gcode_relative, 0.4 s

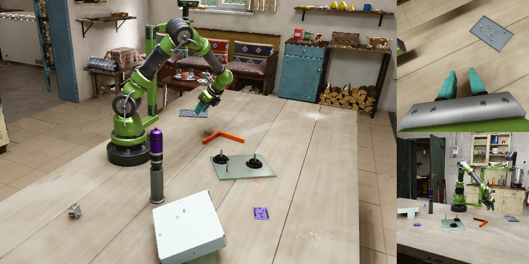R 136 356 861, -53 20 -82, 30 95 4, 31. Camera 668 -895 1361, -36 84 -41, 91 41 4

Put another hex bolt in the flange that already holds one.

G91 G1 X-65.3 Y63.3 Z-14.7 A2.8 B10.6 C-0.7 S31.2
